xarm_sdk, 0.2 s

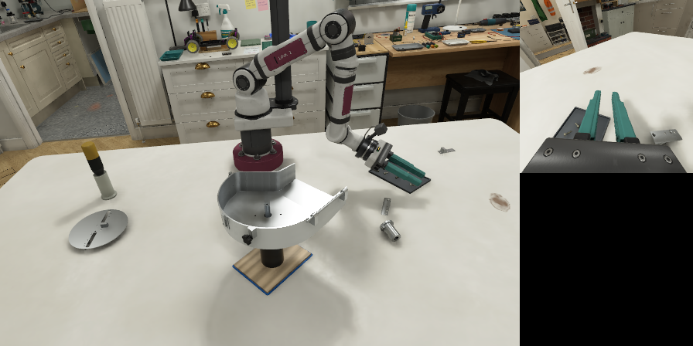R 249 433 60, 46 79 -39, 79 -57 -23, 20. Camera 993 50 613, -83 -4 -56, 1 100 -9
arm.set_servo_cartesian([249.4, 433.4, 60.0, -149.8, -62.9, 26.6])
arm.set_gripper_position(216)

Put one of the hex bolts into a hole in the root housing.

arm.set_servo_cartesian([221.3, 433.4, 44.7, -167.8, -67.4, 52.5])
